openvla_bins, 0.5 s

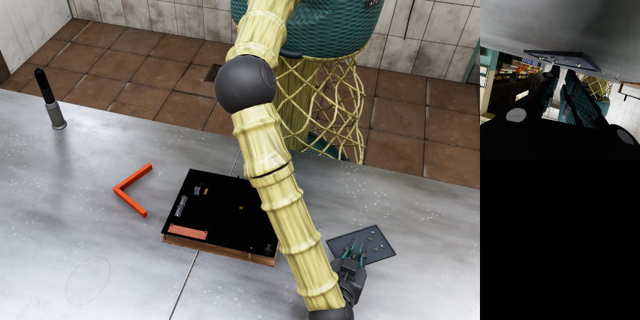R 277 222 1101, 42 -38 82, -90 -33 30, 13. Base. Camera 1762, 0 -69 -73

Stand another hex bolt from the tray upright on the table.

130 131 136 138 132 124 30 128 128 128
